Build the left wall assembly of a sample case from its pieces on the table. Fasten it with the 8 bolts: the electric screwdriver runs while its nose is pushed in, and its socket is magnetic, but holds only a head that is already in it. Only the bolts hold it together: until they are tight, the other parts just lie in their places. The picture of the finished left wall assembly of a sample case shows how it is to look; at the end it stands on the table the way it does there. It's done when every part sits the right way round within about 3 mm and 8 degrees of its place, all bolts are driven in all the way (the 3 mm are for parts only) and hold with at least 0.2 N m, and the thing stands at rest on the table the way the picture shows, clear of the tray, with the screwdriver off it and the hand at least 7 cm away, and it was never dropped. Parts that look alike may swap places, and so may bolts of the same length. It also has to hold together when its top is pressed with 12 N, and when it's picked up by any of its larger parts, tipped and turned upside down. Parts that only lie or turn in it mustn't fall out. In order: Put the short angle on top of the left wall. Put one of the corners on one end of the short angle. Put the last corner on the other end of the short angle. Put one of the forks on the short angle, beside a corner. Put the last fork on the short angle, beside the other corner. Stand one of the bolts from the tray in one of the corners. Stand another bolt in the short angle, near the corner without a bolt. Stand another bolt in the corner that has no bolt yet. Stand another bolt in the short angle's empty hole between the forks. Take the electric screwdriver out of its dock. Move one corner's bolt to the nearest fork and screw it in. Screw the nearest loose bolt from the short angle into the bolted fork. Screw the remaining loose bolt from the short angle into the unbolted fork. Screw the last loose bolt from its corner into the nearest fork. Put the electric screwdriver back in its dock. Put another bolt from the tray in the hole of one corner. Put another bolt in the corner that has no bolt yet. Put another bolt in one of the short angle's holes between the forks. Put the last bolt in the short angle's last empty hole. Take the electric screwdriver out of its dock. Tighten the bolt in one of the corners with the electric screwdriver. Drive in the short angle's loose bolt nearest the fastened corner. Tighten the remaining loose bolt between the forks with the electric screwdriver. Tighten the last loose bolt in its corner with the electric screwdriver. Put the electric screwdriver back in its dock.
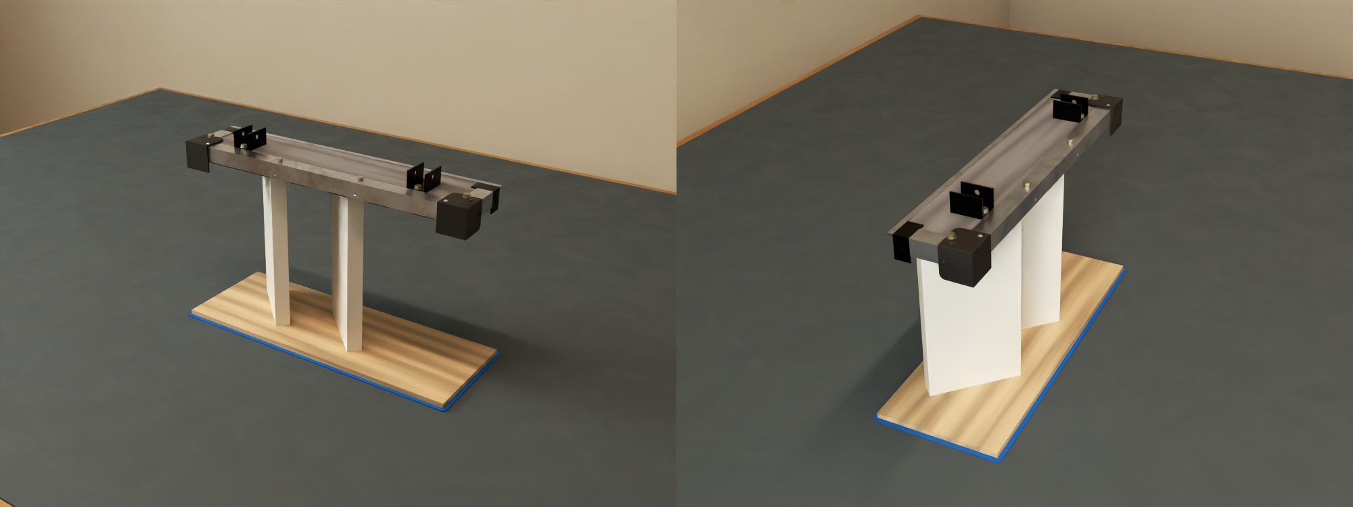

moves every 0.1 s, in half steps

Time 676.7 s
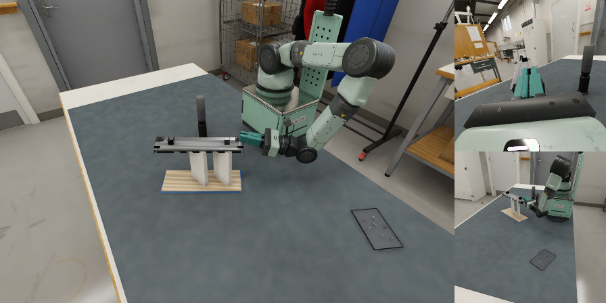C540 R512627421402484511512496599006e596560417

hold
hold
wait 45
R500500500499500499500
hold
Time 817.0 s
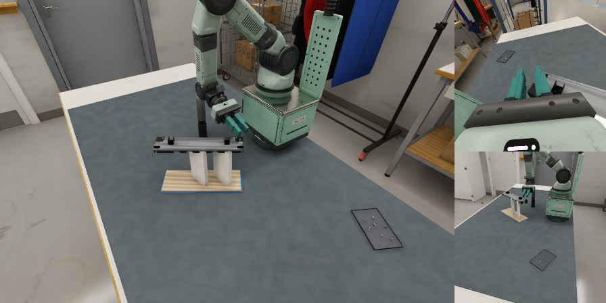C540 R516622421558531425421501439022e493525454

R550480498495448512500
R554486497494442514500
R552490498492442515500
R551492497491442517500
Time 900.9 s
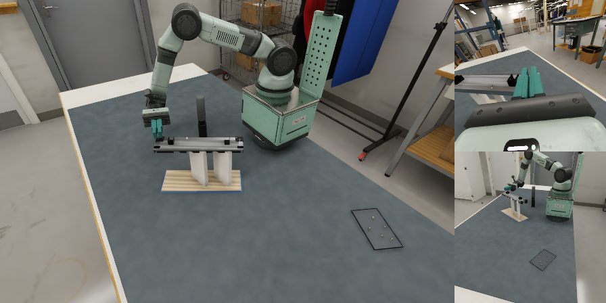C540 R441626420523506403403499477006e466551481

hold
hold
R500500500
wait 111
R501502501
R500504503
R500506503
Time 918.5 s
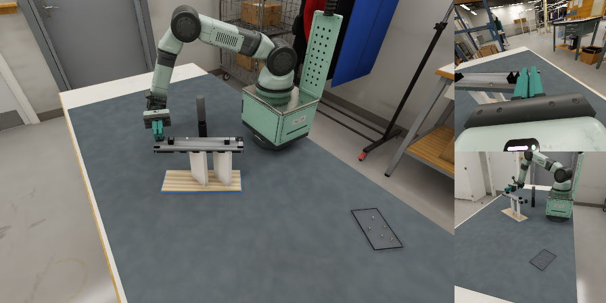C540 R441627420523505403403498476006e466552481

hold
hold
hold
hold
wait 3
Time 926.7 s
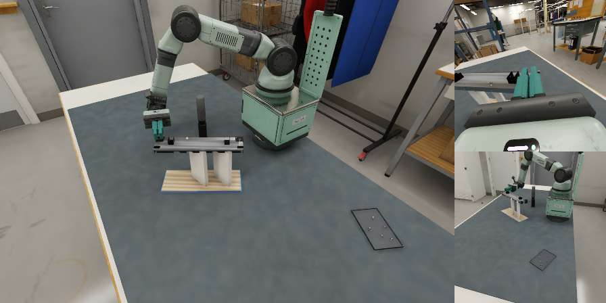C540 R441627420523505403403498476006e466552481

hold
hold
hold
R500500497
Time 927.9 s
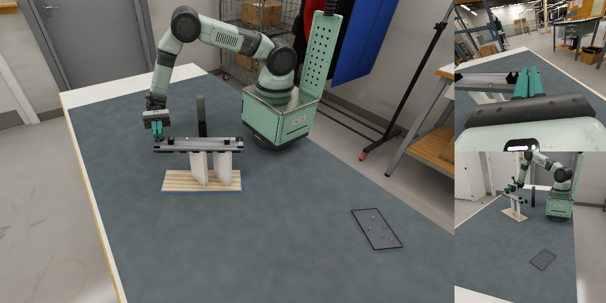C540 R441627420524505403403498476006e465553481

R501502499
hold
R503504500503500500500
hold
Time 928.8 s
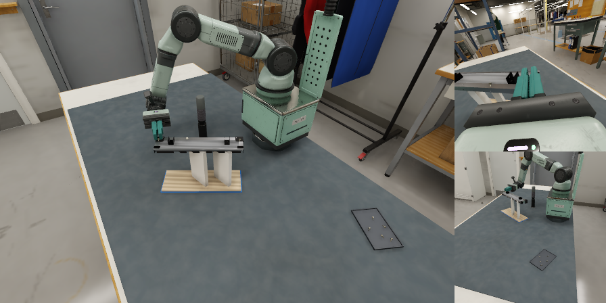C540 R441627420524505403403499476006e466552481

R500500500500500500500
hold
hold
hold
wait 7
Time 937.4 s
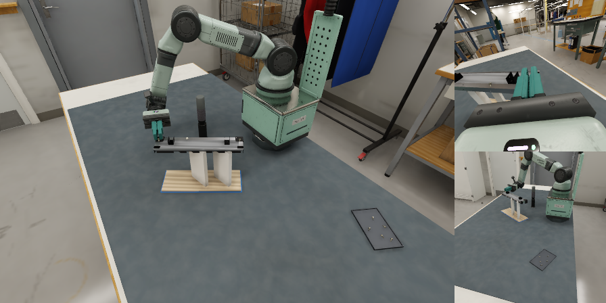C540 R441627420524505403403499476006e466552481

hold
hold
hold
hold
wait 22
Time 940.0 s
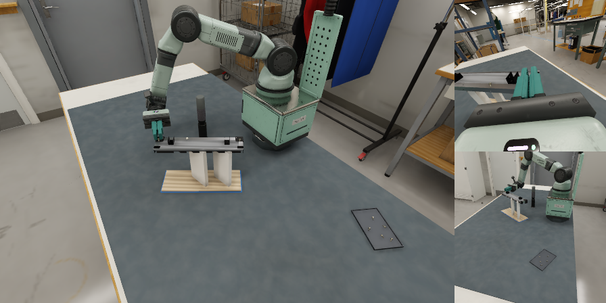C540 R441627420524505403403499476006e466552481

hold
hold
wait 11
R499500501
R499498501
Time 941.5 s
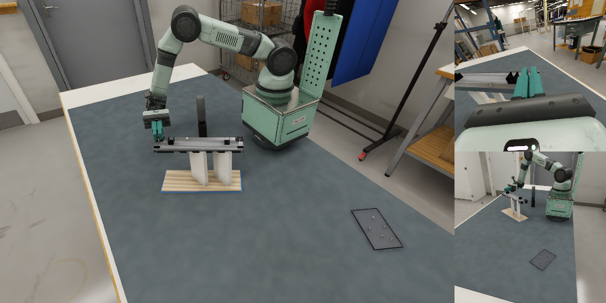C540 R441627420524505403403499476006e466552481

hold
hold
R500502500
hold
R500502500
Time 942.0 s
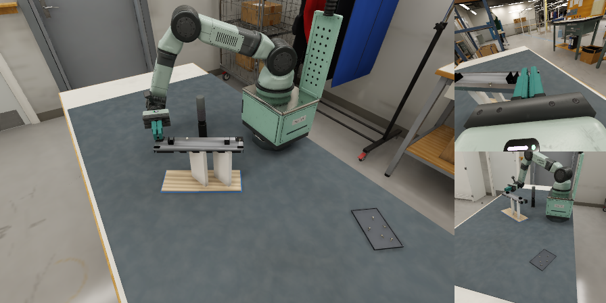C540 R441627420524505403403499476006e466552481

hold
R501502501
hold
hold
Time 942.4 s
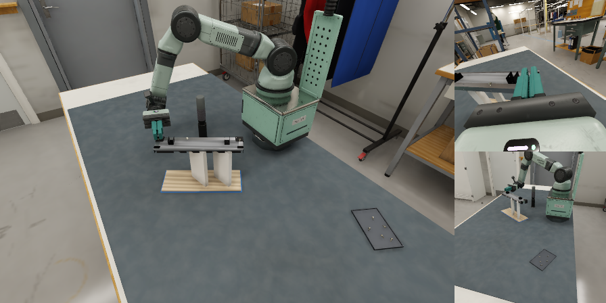C540 R441627420523505403403498476006e465552481

R499504501
R497504500
hold
R499504499
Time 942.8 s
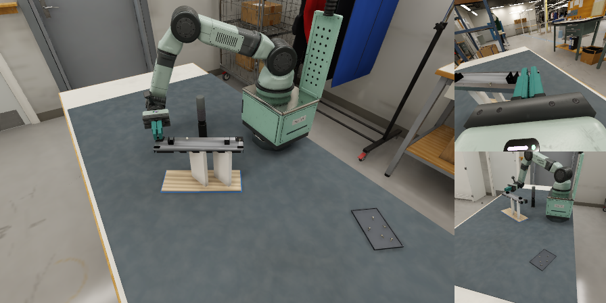C540 R441627420524505403403499476006e465553481

hold
R500506500
hold
R500500500500500500500
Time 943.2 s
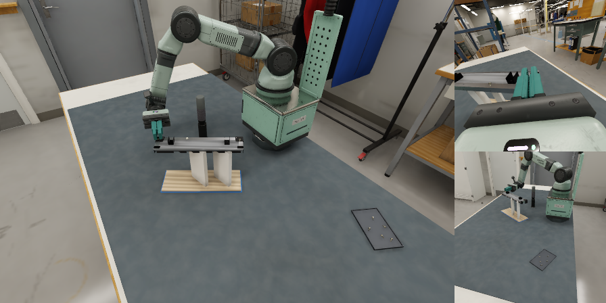C540 R441627420524504403403498476006e465553481

hold
hold
hold
hold
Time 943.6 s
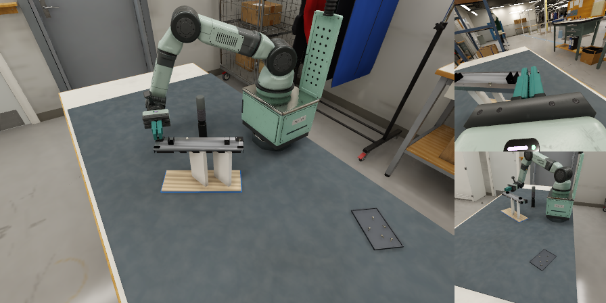C540 R441627420524505403403498476006e465553481

hold
hold
hold
hold
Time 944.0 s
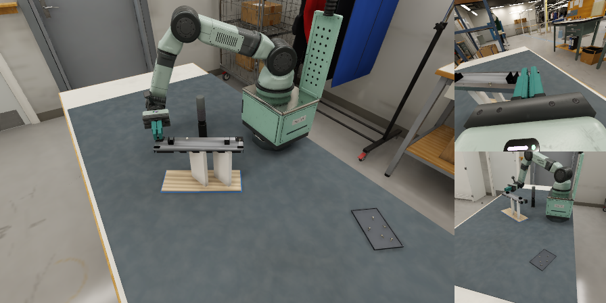C540 R441627420524505403403498476006e465553481

hold
hold
hold
hold
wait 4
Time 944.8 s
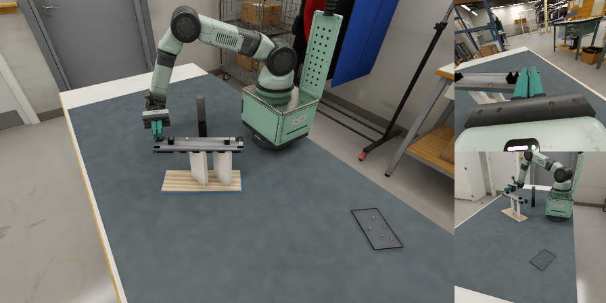C540 R441627420524505403403498476006e465553481

hold
hold
hold
hold
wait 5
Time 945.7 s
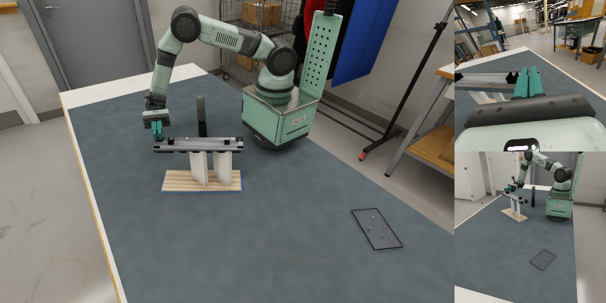C540 R441627420524505403403498476006e465553481

hold
hold
hold
hold
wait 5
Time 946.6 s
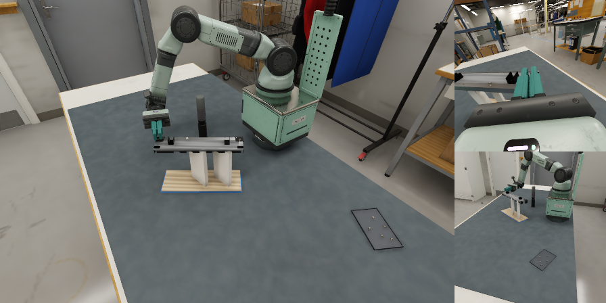C540 R441627420524505403403498476006e465553481

hold
hold
hold
hold
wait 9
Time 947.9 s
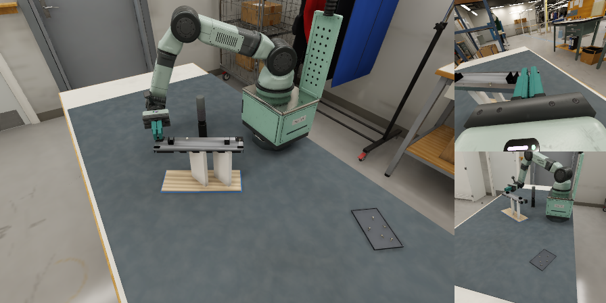C540 R441627420524505403403498476006e465553481

hold
hold
hold
hold
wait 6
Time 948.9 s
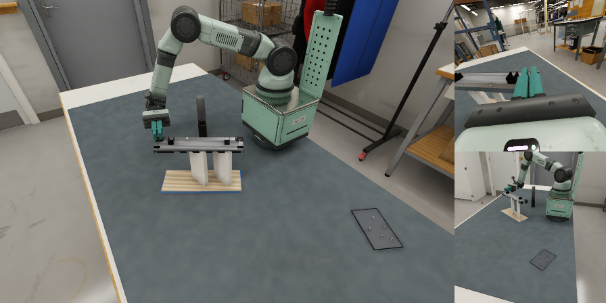C540 R441627420524505403403498476006e465553481

hold
hold
hold
hold
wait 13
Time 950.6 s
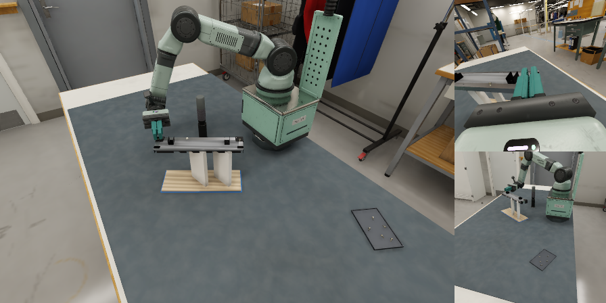C540 R441627420524505403403498476006e465553481

hold
hold
hold
hold
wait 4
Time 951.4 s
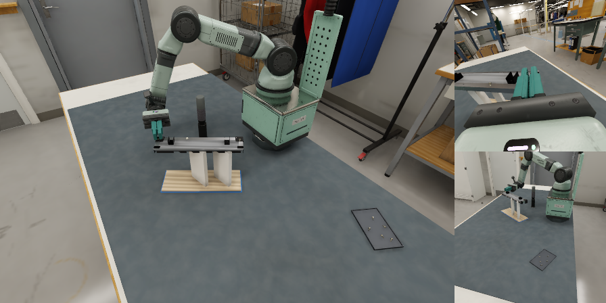C540 R441627420524505403403498476006e465553481

hold
hold
hold
hold
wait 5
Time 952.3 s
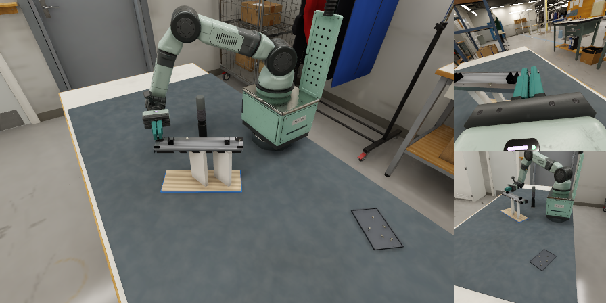C540 R441627420524505403403498476006e465553481

hold
hold
hold
hold
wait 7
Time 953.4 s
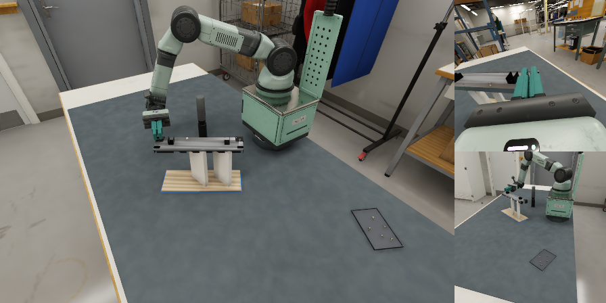C540 R441627420524505403403498476006e465553481

hold
hold
hold
hold
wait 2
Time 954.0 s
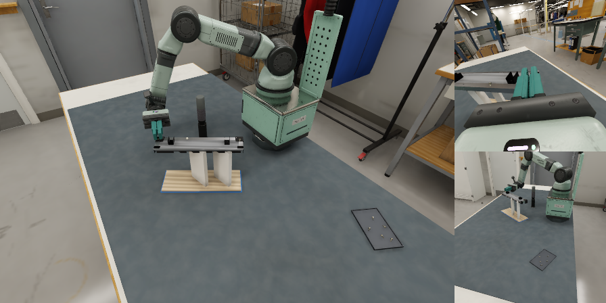C540 R441627420524505403403498476006e465553481

hold
hold
hold
hold
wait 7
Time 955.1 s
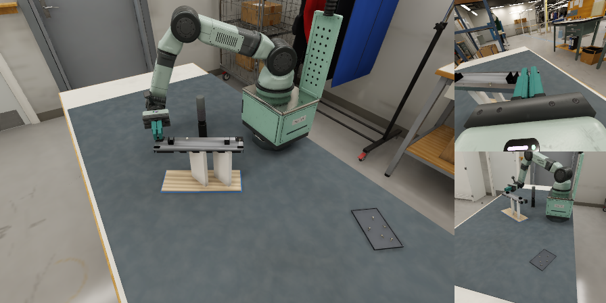C540 R441627420524505403403498476006e465553481

hold
hold
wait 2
R500502500503502500500
hold
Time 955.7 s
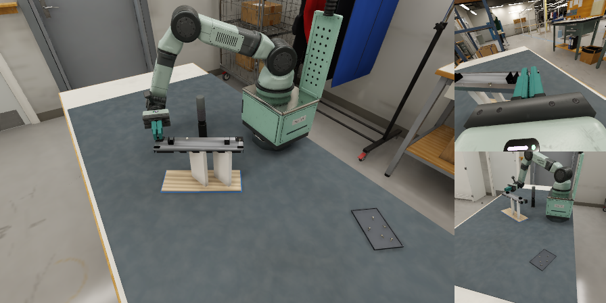C540 R441627420523506403403499477006e465552481

R501502499
hold
R503502500
hold
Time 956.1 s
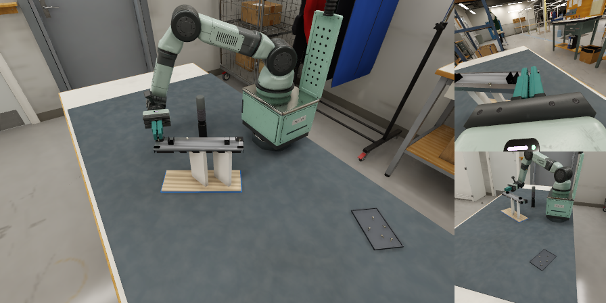C540 R441627420523506403403499477006e466552481

hold
R501500501
R500500500
hold
hold
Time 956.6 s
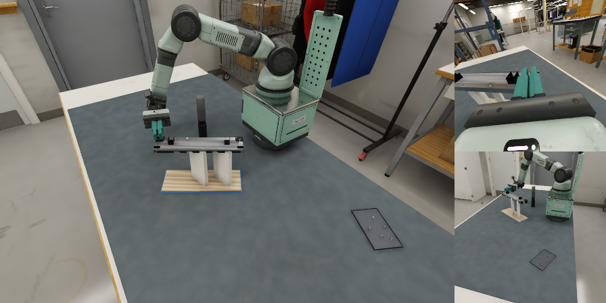C540 R441627420523506403403499477006e466552481

R500502500
hold
hold
R500500500500500500500
hold
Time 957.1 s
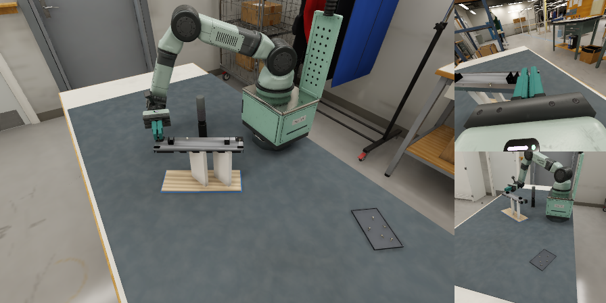C540 R441627420523506403403499477006e466552481

hold
R500502500
hold
hold
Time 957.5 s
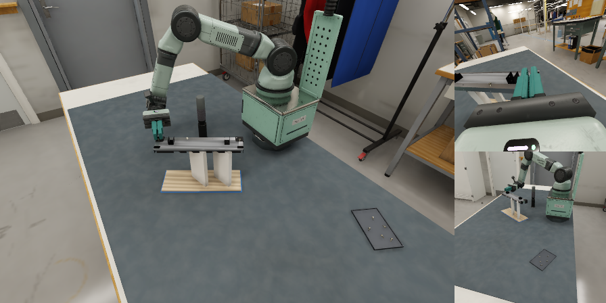C540 R441627420523505403403499477006e466552481

hold
hold
hold
hold
hold
